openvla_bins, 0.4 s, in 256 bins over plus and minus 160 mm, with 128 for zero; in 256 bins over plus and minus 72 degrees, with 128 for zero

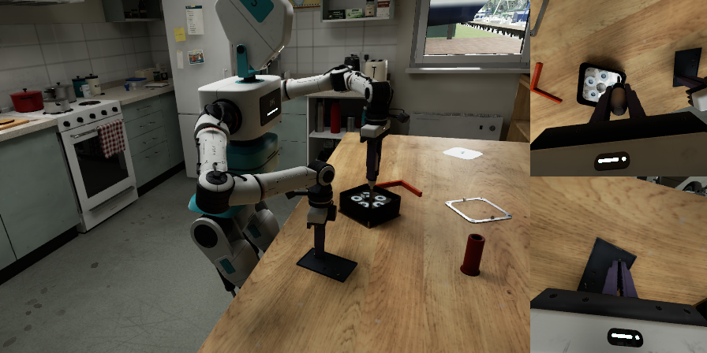R 162 228 1077, 5 92 39, 32 -38 87, 6. L 347 -10 1169, 5 92 38, -59 34 -74, 29. Base. Camera 650, -5 -92 -39

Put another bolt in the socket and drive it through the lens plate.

128 128 128 128 128 128 16 128 130 129 128 128 128 0 128 128 128
